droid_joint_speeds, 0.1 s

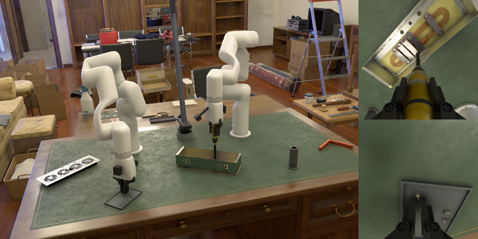R joints -52 19 40 138 -34 26 -126, 495 -407 29, 8 -6 -99, 61 80 0, 8. L joints 22 -11 18 134 5 56 -41, 363 64 189, -1 -1 -100, -98 -20 1, 32. Camera 1867 -446 856, -91 20 -36, 23 97 -5

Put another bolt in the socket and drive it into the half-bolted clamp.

[0.00, 0.00, 0.00, 0.00, 0.00, 0.00, 0.00, 0.90, 0.00, 0.00, 0.00, 0.02, 0.00, -0.02, -0.01, 1.00]
